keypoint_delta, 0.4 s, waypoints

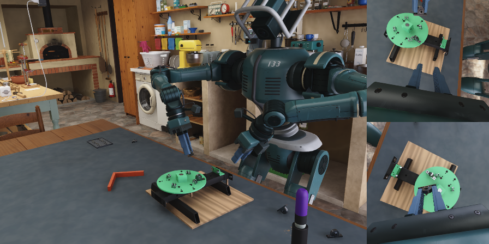R -2 403 1027, 26 93 -27, -31 -19 -93, 21. L 161 392 921, -38 80 46, 77 0 64, 27. Base. Camera 584, -1 28 96, 100 5 0

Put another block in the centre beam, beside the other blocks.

R501515489441510532472522569 L575528489520520475520520475 B500500500
